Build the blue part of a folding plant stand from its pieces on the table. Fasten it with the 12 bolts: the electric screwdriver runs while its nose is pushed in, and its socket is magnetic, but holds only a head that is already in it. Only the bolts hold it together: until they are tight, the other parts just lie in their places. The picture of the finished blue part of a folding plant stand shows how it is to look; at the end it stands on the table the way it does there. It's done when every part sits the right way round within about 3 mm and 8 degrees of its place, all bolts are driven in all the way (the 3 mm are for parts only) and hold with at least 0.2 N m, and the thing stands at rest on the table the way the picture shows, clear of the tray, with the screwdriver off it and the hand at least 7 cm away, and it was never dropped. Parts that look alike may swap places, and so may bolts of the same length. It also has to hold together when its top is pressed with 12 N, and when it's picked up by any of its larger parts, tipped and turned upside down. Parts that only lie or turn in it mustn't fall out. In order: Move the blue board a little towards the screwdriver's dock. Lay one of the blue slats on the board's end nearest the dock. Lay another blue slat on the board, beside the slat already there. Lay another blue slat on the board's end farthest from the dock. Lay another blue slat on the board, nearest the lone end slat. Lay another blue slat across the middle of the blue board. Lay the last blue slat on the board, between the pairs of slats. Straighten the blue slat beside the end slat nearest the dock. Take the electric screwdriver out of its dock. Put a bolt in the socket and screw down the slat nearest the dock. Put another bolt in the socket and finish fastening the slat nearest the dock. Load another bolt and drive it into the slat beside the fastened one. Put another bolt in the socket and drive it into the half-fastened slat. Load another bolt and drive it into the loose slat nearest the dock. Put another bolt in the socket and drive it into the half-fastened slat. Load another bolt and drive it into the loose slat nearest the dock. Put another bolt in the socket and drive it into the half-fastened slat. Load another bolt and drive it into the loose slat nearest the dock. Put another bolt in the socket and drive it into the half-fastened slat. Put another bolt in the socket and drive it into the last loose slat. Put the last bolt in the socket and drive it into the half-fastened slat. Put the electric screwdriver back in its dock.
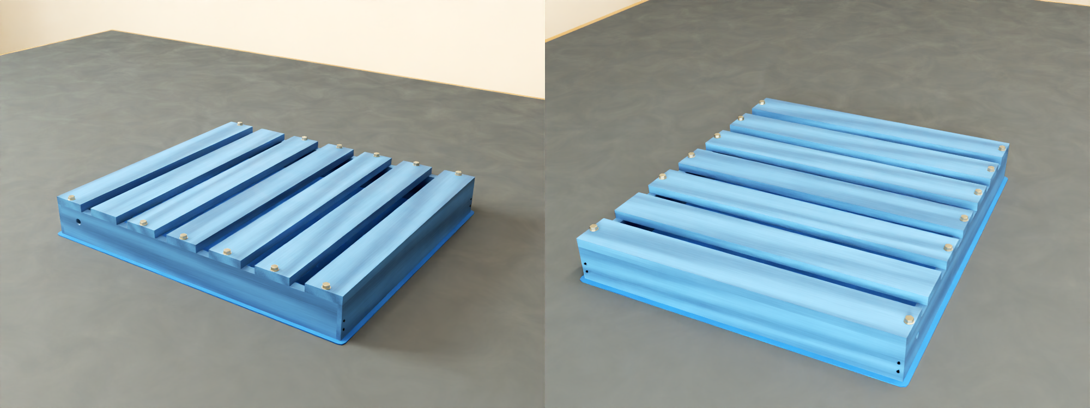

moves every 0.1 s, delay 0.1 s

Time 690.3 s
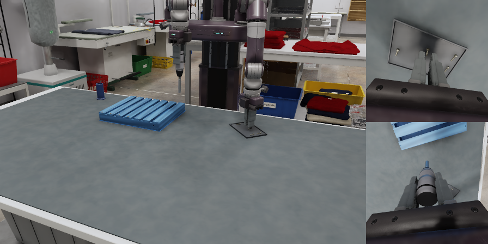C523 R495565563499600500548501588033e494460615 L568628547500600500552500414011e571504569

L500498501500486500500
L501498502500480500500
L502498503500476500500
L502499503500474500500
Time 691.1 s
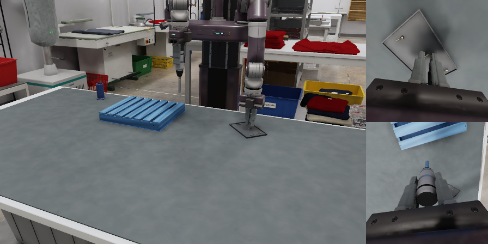C523 R495565563499600500548501588033e494460615 L570627548500600500593500465011e571503569

L501499502500473500500
L501498502500473500500
L502498502500473500500
L502499502500474500500
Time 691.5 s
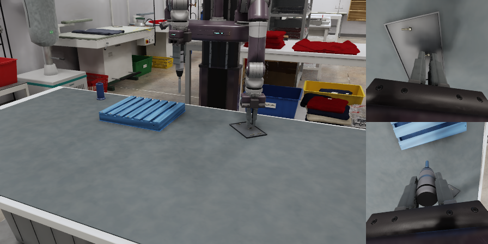C523 R495565563499600500548501588033e494460615 L571627548500600501600500506011e572503569

L501499502500474500500
L501498503500473500500
L501498503500473499500
L502499502500473499500
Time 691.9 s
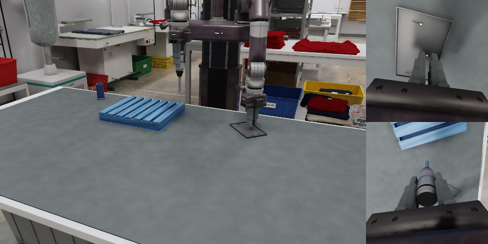C523 R495565563499600500548501588033e494460615 L571627549500600501589500546011e573503569

L502498502500473500500
L501498502499473500500
L501498502499473500500
L501498503500474500500e501501504
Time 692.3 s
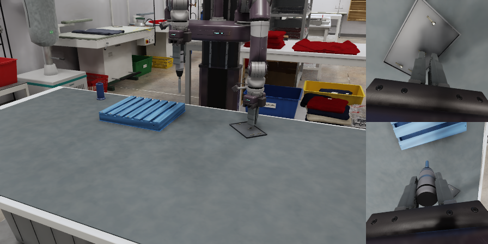C523 R495565563499600500548501588033e494460615 L572627549500600500562500579011e573502569

L501498503500474500500
L502499502500473500500
L502499501500473499500
L501499502500473499500
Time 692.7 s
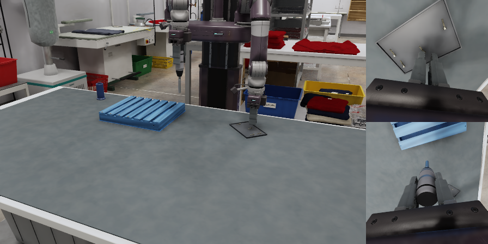C523 R495565563499600500548501588033e494461615 L573627550500600501524499597011e574503570

L501498503500473500500
L502498503500473500500
L502498502500474500500
L501499502500476500500
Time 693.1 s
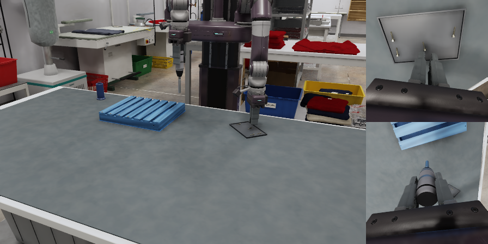C523 R495565563499600500548501588033e494461615 L574626550500600501483499598011e575502570

L501501502500479500500
L501502502500483500500
L501502501500488499500
L500502501500493499500
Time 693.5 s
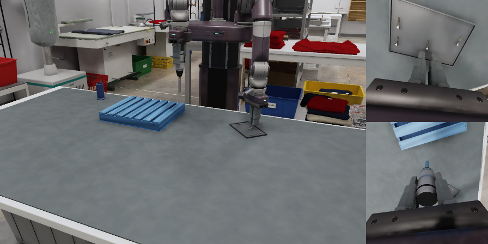C523 R495565563499600500548501588033e494461615 L574627551500600501454499589011e575503570

L499501502499497500500
L500500502
L500499501500500500500
hold
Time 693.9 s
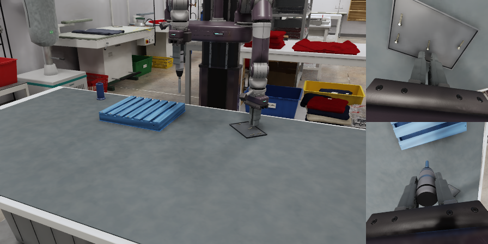C523 R495565563499600500548501588033e494461615 L575628551500600501450499587011e575504570

hold
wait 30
L499499501
L497500499
L493500497
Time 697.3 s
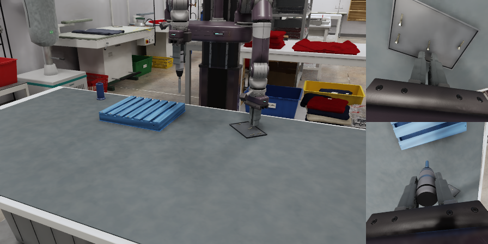C523 R495565563499600500548501588033e494461615 L574628551500600501450499587011e575504570

L489501496500501500500
L487501494
L488501493499501500500
L490502496
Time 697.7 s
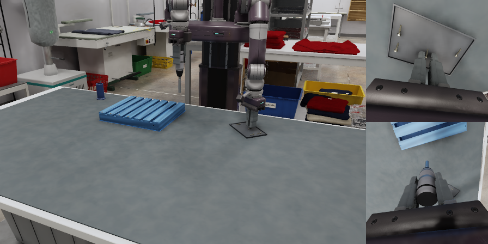C523 R495565563499600500548501588033e494461615 L570629548500600501451499587011e571506569

L493504497
L496504499
L499503501
L500502501
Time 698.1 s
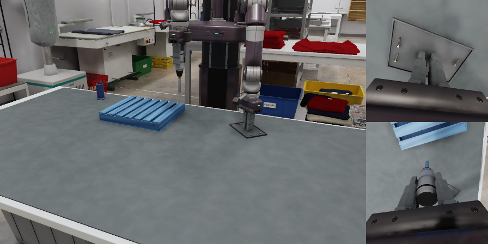C523 R495565563499600500548501588033e494461615 L567631546500600501451499587011e570508569

hold
hold
hold
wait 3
L499499501500500500488
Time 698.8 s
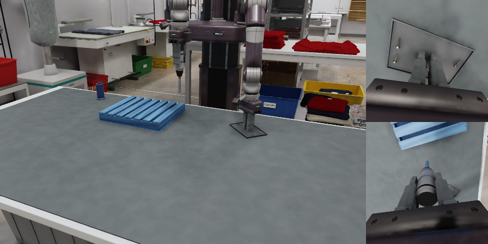C523 R495565563499600500548501588033e494461615 L567632546500600500451500587011e570509569

hold
L500499501
hold
hold
L500497501
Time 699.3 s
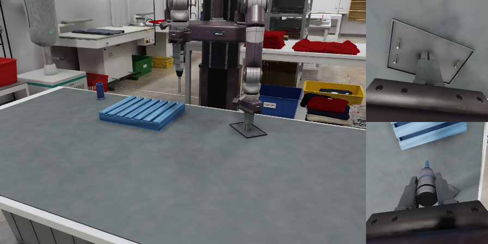C523 R495565563499600500548501588033e494461615 L567632546500600501451499587002e570509569

L500495501
L499491501
L499486501
L499486501
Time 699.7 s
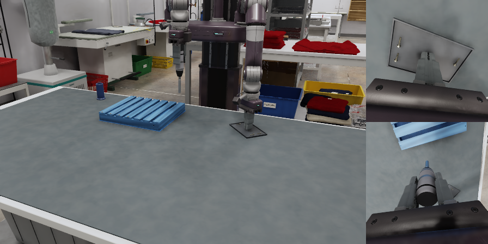C523 R495565563499600500548501588033e494461615 L567629546500600500451500587002e570505570

L500490501
L500494502
hold
hold
